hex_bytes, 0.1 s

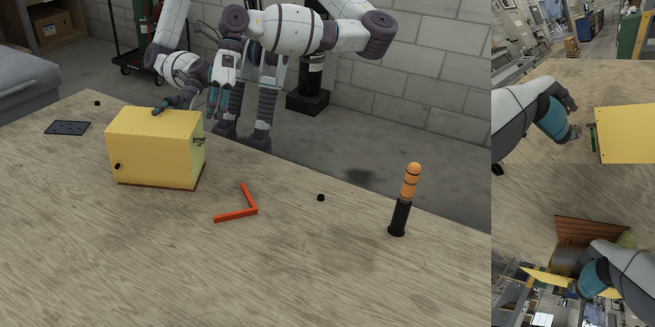R -280 666 1182, -55 -26 -80, 3 95 -33, 0, tips 20 48 152, 28 62 154, 6 68 154. L -97 590 1093, -29 96 -3, -18 -2 98, 34, tips 21 -31 153, 30 -85 154, 6 -85 154. Base. Camera 856, 0 58 81, 100 0 0

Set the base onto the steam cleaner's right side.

7F6809807800800800FFF8008008008057EE7FB800800800800800800800800800B67800800800800800800800800800800800800
